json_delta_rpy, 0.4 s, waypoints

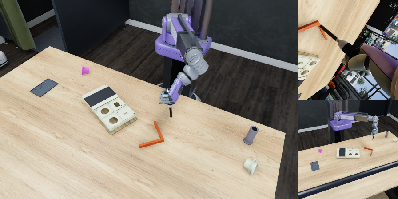R 750 207 278, 28 -88 -39, 79 44 -42, 0, tips 36 65 102, 19 31 74, 6 29 74, -8 27 69, -18 29 64. Base. Camera 1429 524 1021, -63 -33 -71, -47 88 1

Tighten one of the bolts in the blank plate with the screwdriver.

{"arm": {"position": {"x": -1.0, "y": -89.7, "z": -24.0}, "rotation": {"roll": 0.9, "pitch": 1.8, "yaw": -7.1}, "thumb": {"thumb_x": -2.3, "thumb_y": 4.2, "thumb_z": -2.2}, "index": {"index_x": 0.0, "index_y": 0.0, "index_z": -21.0}, "middle": {"middle_x": 0.2, "middle_y": 0.0, "middle_z": -0.8}, "ring": {"ring_x": -0.4, "ring_y": 0.0, "ring_z": -1.0}, "little": {"little_x": 2.9, "little_y": 0.4, "little_z": -2.7}}}
